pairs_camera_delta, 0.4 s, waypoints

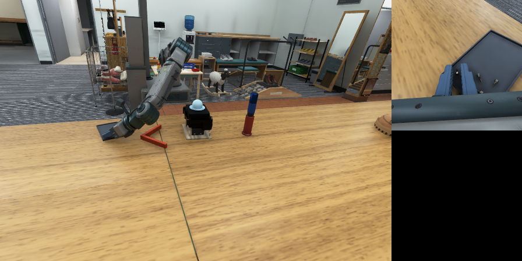R -375 17 857, -86 36 37, 18 -45 87, 13. Base. Camera 458, 6 -88 -47

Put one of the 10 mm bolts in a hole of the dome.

position x=+0 y=+0 z=+0 grip=-5 | base forward=+0 left=+0 turn_left=+0.0
